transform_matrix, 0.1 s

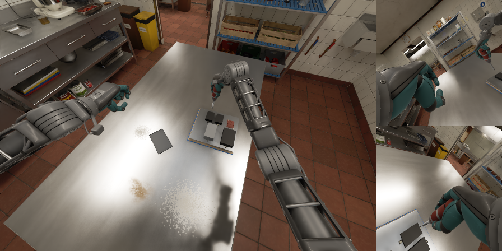R 757 -153 968, -5 -1 -100, 98 19 -5, 27, tips 15 24 124, 23 66 125, 5 67 125, -10 43 56. L 570 240 1109, 47 -18 -86, -81 29 -50, 4, tips 18 -33 107, 18 -61 108, 6 -43 74, -10 -40 66. Base. Head 0 58. Camera 228 0 1480, 52 0 -85, 0 -100 0
right matrix: -0.195 0.980 -0.052 0.757 0.981 0.195 -0.005 -0.153 0.005 -0.052 -0.999 0.968; gripper: 0.027; thumb: 0.015 0.024 0.124; index: 0.023 0.066 0.125; middle: 0.005 0.067 0.125; ring: -0.010 0.043 0.056
left matrix: -0.343 -0.813 0.471 0.570 -0.939 0.294 -0.176 0.240 0.005 -0.503 -0.864 1.109; gripper: 0.004; thumb: 0.018 -0.033 0.107; index: 0.018 -0.061 0.108; middle: 0.006 -0.043 0.074; ring: -0.010 -0.040 0.066
base: 0.000 0.000 0.000
head: 0.001 1.019

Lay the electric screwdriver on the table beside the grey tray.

right matrix: -0.195 0.979 -0.052 0.757 0.981 0.195 -0.005 -0.153 0.005 -0.052 -0.999 0.970; gripper: 0.013; thumb: 0.015 0.053 0.114; index: 0.022 0.053 0.121; middle: 0.005 0.050 0.118; ring: -0.010 0.042 0.057
left matrix: -0.343 -0.813 0.471 0.570 -0.939 0.294 -0.176 0.240 0.004 -0.503 -0.864 1.109; middle: 0.006 -0.043 0.073
